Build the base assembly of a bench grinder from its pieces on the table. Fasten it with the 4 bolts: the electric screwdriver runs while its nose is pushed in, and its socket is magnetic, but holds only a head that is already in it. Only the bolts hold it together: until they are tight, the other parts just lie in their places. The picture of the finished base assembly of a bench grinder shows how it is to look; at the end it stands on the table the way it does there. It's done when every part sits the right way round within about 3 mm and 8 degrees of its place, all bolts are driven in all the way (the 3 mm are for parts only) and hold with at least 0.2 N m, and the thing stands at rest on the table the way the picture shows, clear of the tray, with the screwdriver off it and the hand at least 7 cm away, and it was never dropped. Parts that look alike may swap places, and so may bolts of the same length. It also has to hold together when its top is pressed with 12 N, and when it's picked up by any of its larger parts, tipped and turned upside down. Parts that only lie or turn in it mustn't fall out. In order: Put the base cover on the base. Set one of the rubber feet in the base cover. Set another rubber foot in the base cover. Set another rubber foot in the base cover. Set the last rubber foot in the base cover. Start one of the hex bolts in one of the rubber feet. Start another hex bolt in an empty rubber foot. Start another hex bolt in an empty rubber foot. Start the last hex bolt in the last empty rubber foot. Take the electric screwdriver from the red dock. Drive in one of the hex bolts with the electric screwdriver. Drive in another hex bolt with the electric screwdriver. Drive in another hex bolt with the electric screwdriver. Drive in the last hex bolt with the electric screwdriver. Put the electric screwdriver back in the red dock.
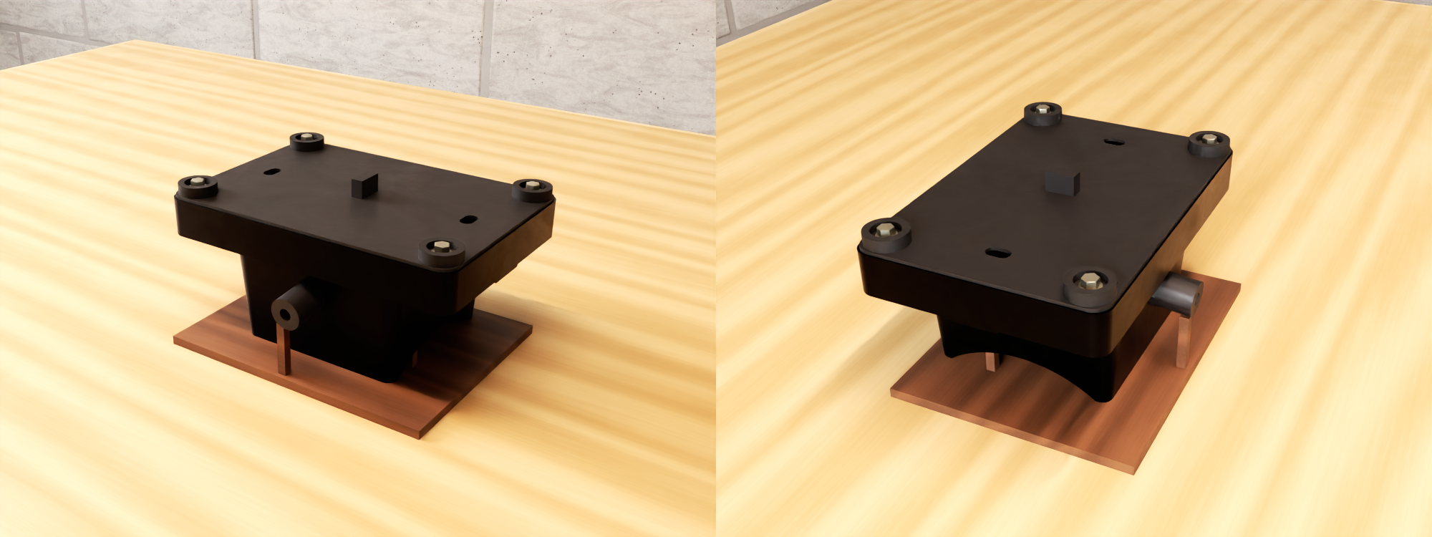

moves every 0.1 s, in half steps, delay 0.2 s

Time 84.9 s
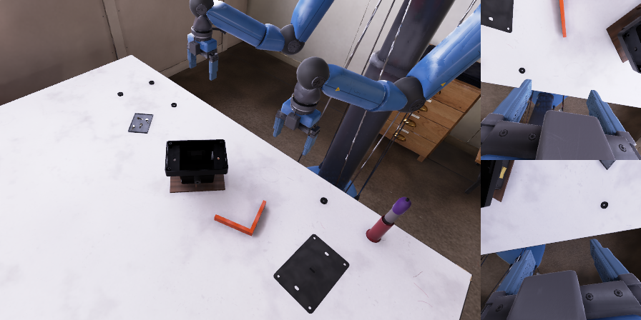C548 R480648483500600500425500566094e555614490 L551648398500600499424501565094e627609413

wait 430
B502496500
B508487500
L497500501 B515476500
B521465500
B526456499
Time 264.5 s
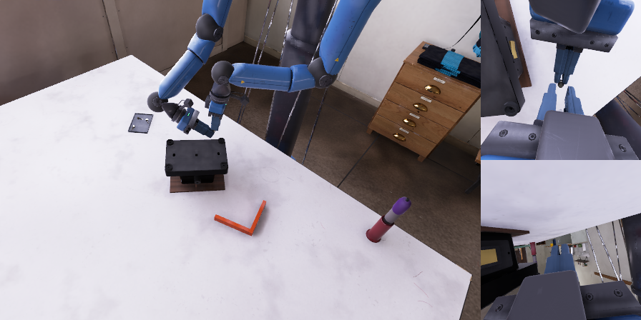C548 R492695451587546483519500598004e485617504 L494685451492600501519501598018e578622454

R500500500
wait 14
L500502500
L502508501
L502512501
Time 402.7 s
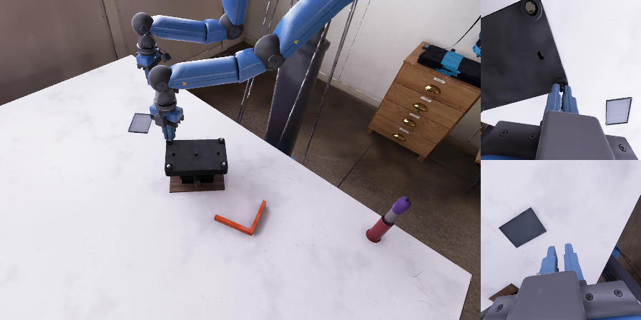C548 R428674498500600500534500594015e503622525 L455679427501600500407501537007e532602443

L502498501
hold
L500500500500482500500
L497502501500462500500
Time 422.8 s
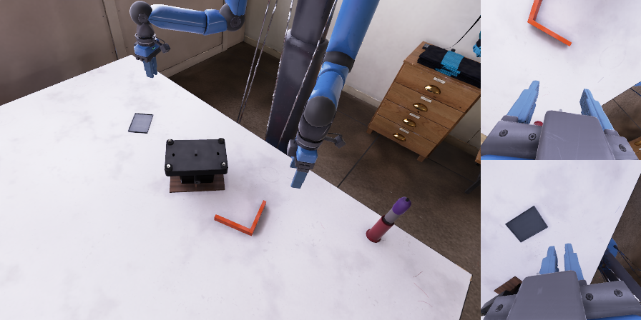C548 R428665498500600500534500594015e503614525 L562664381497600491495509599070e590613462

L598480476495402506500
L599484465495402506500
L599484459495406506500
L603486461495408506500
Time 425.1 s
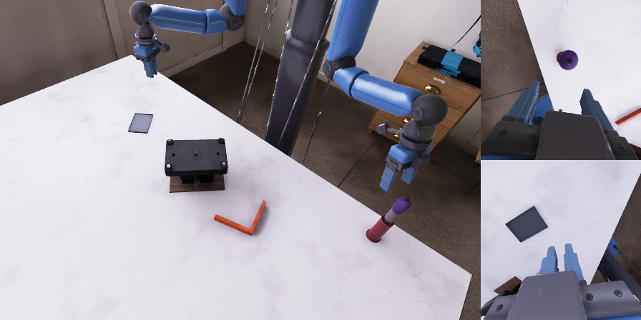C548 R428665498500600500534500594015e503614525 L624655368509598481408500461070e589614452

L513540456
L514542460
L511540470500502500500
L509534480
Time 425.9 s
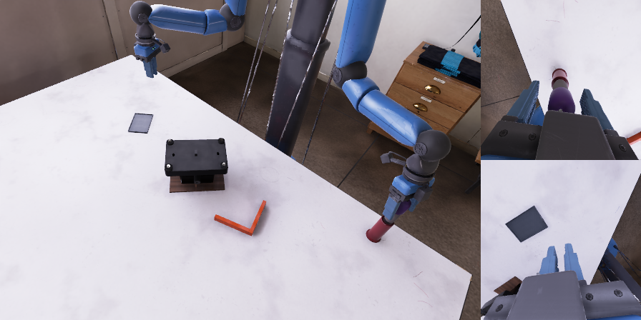C548 R428665498500600500534500594015e503614525 L628671355508598481408501461070e594612440

L500500500
L500500500500500500460
L499500502500500500460
L500498500500500500460
hold
L500500500
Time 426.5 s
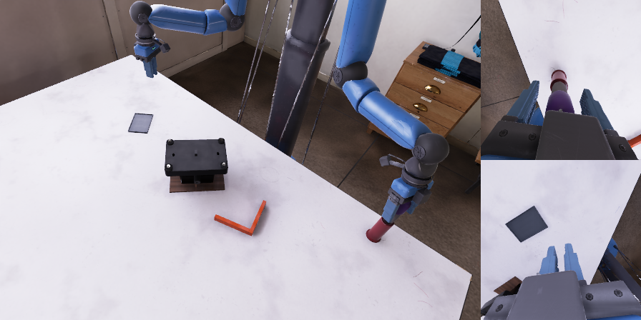C548 R428665498500600500534500594015e503614525 L628671354509598481408501461070e594612440

L500500500500500500460
L500500500500500500460
L500500500500500500490
L500500500500500500490
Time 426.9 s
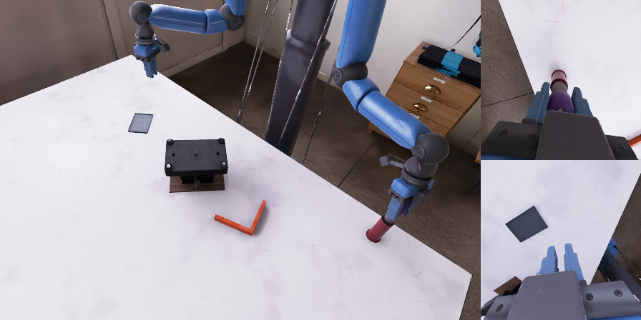C548 R428665498500600500534500594015e503614525 L628671354509598481408501461035e594612439

L500500500500500500490
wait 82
L500494500
L502480501
L502456501
L501428503
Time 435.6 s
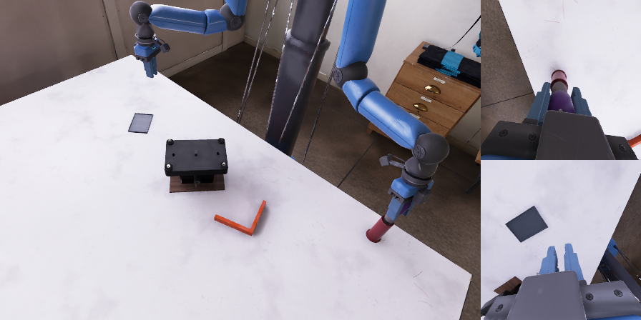C548 R428665498500600500534500594015e503614525 L628671354509598481408501461035e594612440

L500406504
L499396502
L489400495500502500500
L464414488500510500500
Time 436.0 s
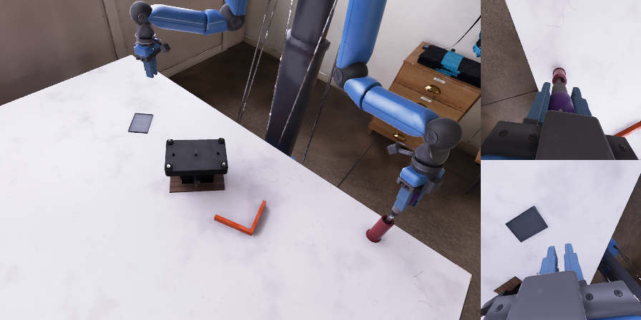C548 R428665498500600500534500594015e503614525 L629654355509598481408501461035e594612438

L436438482500518500500
L411468480500524500500
L396490482500528500500
L389500488500530500500
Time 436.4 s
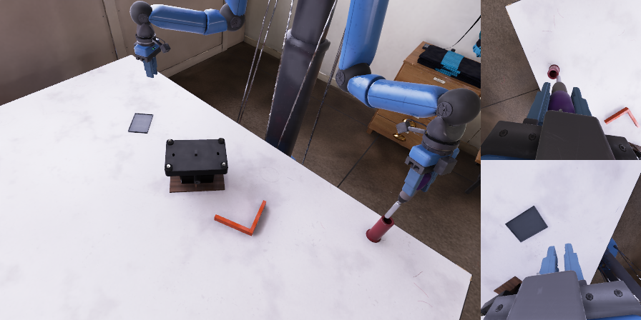C548 R428665498500600500534500594015e503614525 L619638352507598480405501470035e593611434

L389500494500530500500
L390498501500528500500
L394498507501530503500
L396496512501530503500
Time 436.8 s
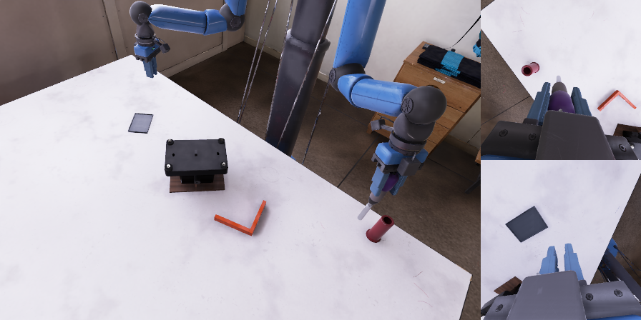C548 R428665498500600500534499594015e503614525 L594638350503598479400502492035e588612435

L398496518500530500500
L398500522500530500500
L399500529499530502500
L400496536499530502500
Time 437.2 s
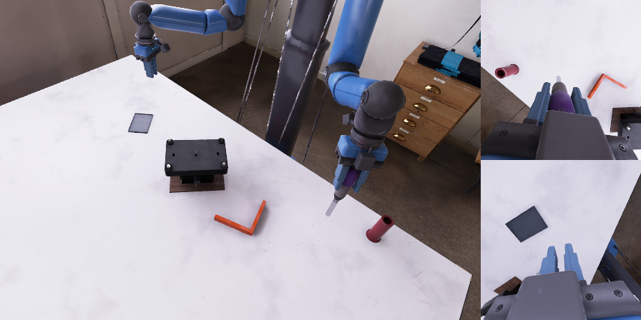C548 R428665498500600500534499594015e503614525 L571638353499598480401502515035e584612437

L402494542500530500500
L404494547500530500500
L406496552501532503500
L410498558501532503500
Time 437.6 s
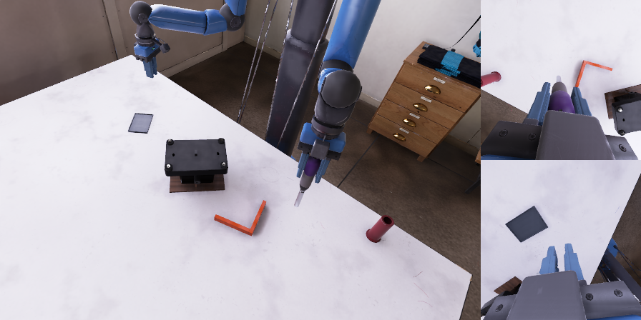C548 R428665498500600500534499594015e503614525 L549637361494598480407502537035e581612440

L413498562500530500500
L417498568500530500500
L423498575502532501500
L427498579501532503500
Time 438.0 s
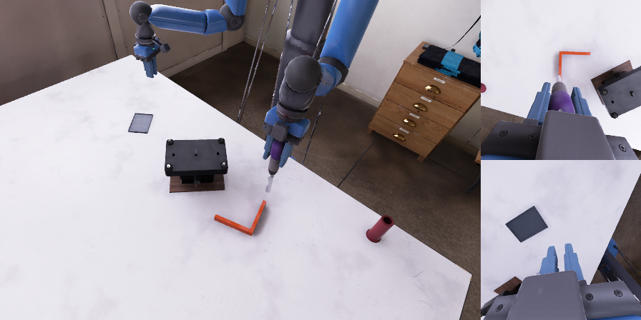C548 R428665498500600500534499594015e503614525 L532637372490598482417502555035e579612442

L430498583499532502500
L435498587500532500500
L442496590502532501500
L447494594502532501500
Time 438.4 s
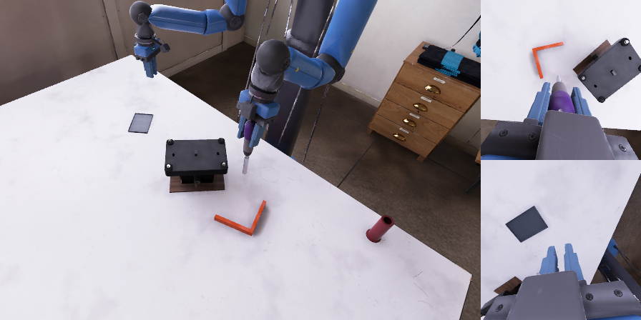C548 R428665498500600500534499594015e503614525 L513637391485598485435502576035e578613447

L451494594502530501500
L461496588502528501500
L469498583500528500500
L472498582500528500500
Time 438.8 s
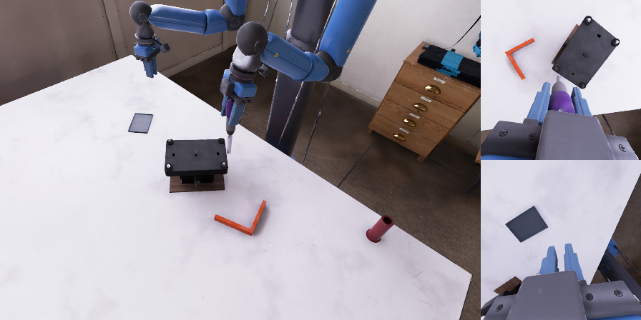C548 R428665498500600500534499594015e503614525 L502637412482598490454501589035e577613450

L477500571502522501500
L487508544502514501500
L495512522
L499506508500502500500
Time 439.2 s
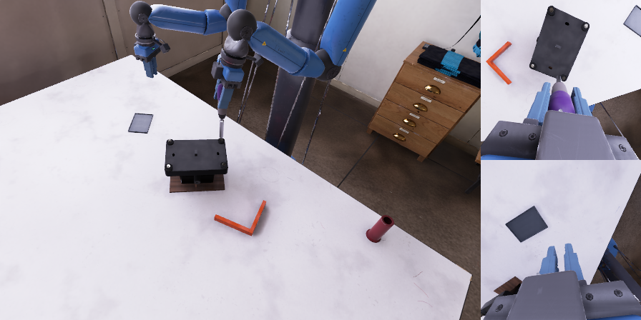C548 R428665498500600500534500594015e503614525 L497637427481598493469501595035e577613452

hold
hold
hold
hold
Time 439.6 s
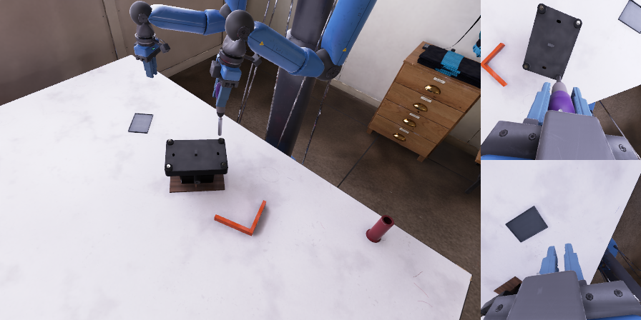C548 R428665498500600500534500594015e503614525 L496639429481598493472501596035e578613452

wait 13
L502500501
L504504502
L506510501502500501500
L508514501
L509516504
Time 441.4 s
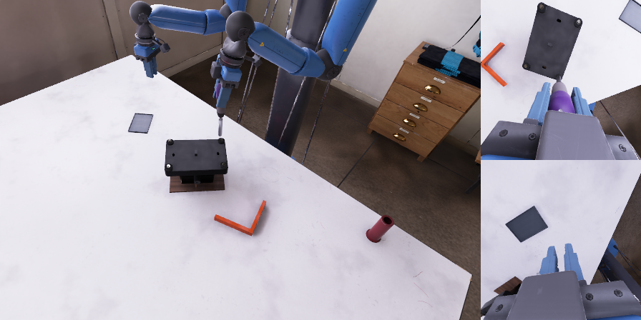C548 R428665498500600500534500594015e503614525 L497640430480598494472501596035e579613452

L505512502
L504508502
L502504501
hold
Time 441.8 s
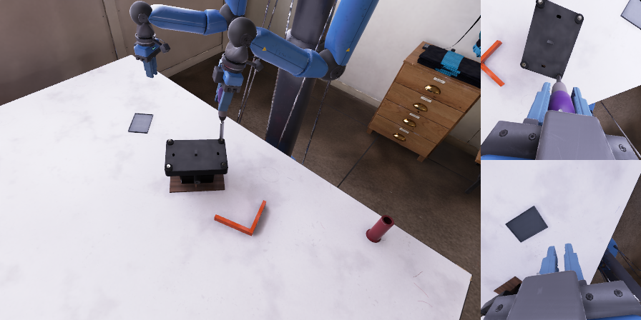C548 R428665498500600500534500594015e503614525 L498643430480598494472500596035e582613453

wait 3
L500500500
L498502499
L498504499
L499504502
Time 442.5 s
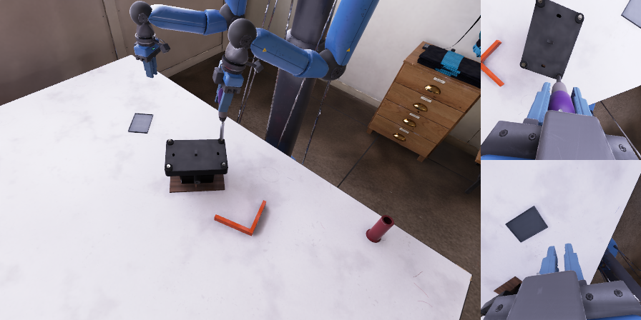C548 R428665498500600500534500594015e503614525 L498644430480598494472500596035e582613453

L501504503499500502500
L502508501
L500508500
hold
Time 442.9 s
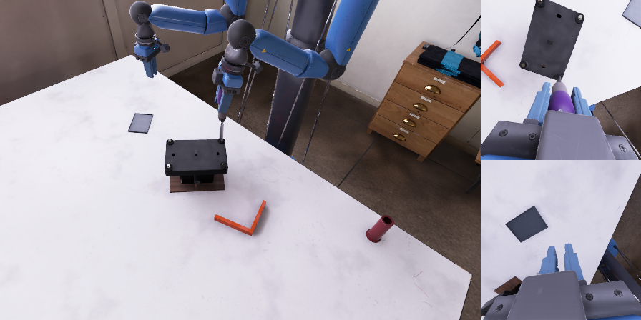C548 R428665498500600500534500594015e503614525 L498645430480598494472501596035e582613453

L500506500
hold
L503508499
hold
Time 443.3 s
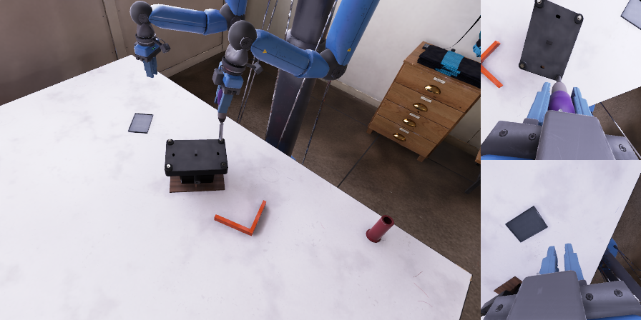C548 R428665498500600500534500594015e503614525 L498645430479598495472499596035e583613453

L502506496498500499500
L498506495
hold
hold
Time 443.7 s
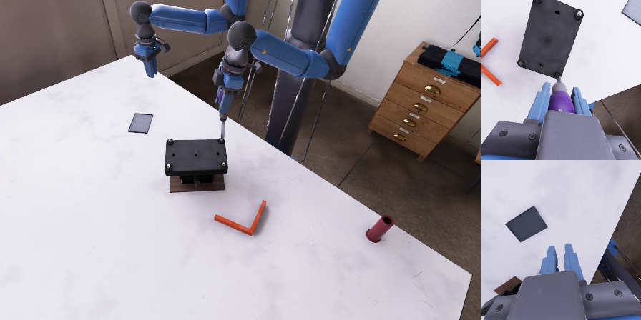C548 R428665498500600500534500594015e503614525 L498645430481598494472500596035e582613453

hold
hold
hold
L501508498
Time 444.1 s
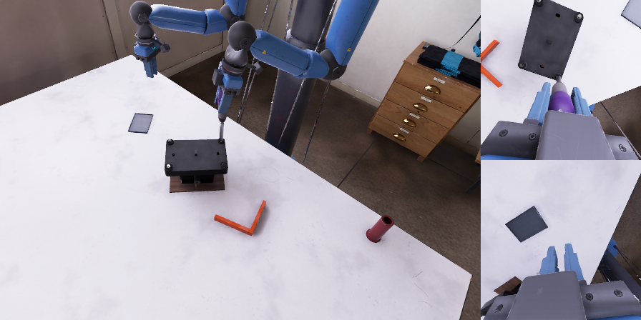C548 R428665498500600500534500594015e503614525 L498645430481598494472500596035e582613453

hold
L503508499
L499508497
hold
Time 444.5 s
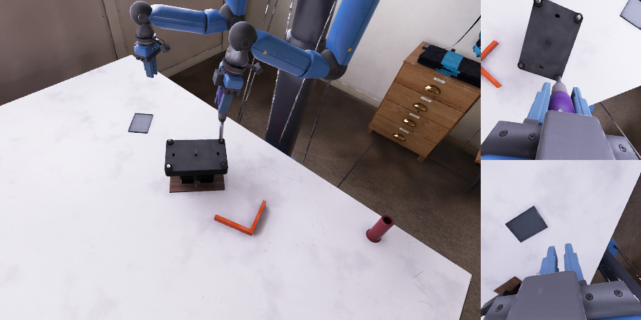C548 R428665498500600500534500594015e503614525 L498645430480598495472499596035e583613453

hold
L500506500
L500506500
hold
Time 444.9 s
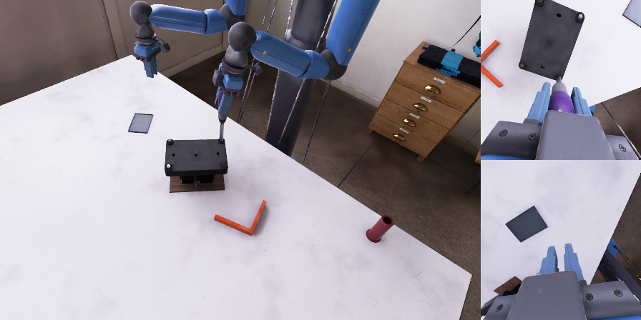C548 R428665498500600500534500594015e503614525 L498646430480598494472500596035e583614453

L500506500
hold
L500508500
hold
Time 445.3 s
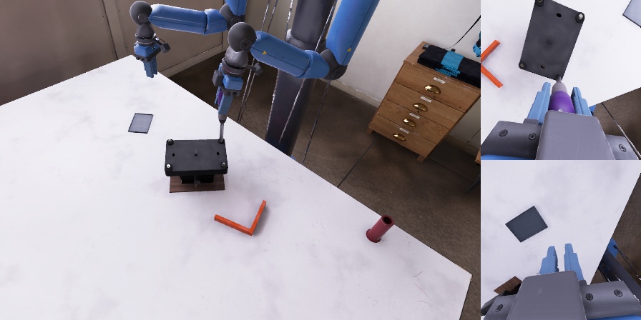C548 R428665498500600500534500594015e503614525 L498646430480598494472500596035e583613453

hold
L500506500
hold
L500508500
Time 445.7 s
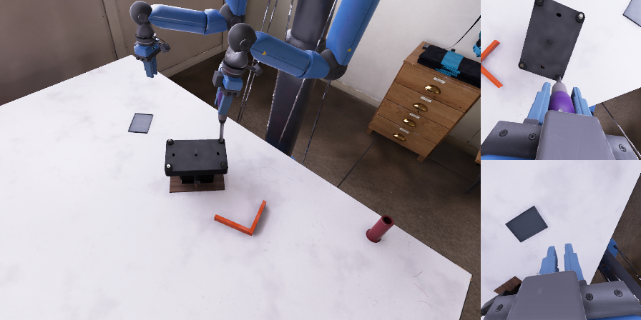C548 R428665498500600500534500594015e503614525 L498647430480598494472500596035e583613453

hold
hold
hold
hold
